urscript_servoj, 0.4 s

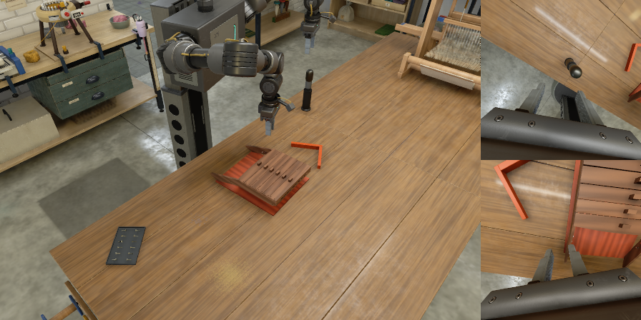R joints 110 21 -118 126 -63 4 3, 415 -161 138, 0 0 -100, 14 -99 0, 30. L joints 134 43 -115 132 -73 28 1, 397 280 294, 1 0 -100, 8 -100 0, 60. Torso joints 688. Base. Camera 896 -1225 1008, -38 65 -66, 87 48 -3
servoj([1.9218, 0.3730, -2.0574, 2.1989, -1.1017, 0.0664, 0.0471]) # right
rq_move(186) # right
servoj([2.3447, 0.7422, -2.0053, 2.3037, -1.2814, 0.4811, 0.0133]) # left
rq_move(116) # left
set_torso([0.688])
set_base([0.000, 0.000, 0.0000])

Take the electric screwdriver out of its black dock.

servoj([1.9401, 0.4441, -2.0913, 2.2659, -1.0947, 0.0423, 0.0976]) # right
servoj([2.2996, 0.6560, -1.9866, 2.2274, -1.2601, 0.4823, -0.0389]) # left
set_base([0.001, 0.000, -0.0034])
